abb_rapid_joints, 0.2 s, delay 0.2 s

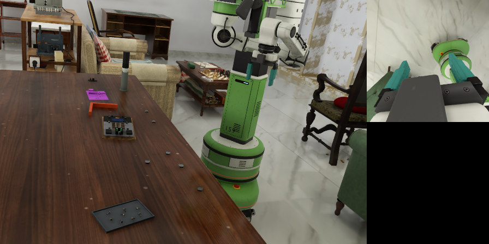R joints -121 80 68 126 -95 -113 -4, 467 283 281, 0 0 -100, 0 -100 0, 94. Torso joints 380. Base. Camera 1933 834 629, -79 -49 -36, -56 82 13
MoveAbsJ [-121.2,80.3,68.2,126.4,-95.1,-113.3,-4.5], vmax, fine, tool0;
g_MoveTo 94.0;
Set_torso [380.0];
Set_base [0.0,0.0,0.0];

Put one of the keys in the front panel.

MoveAbsJ [-121.3,80.3,68.1,126.4,-95.1,-113.3,-4.4], vmax, fine, tool0;
Set_base [39.3,106.9,0.0];
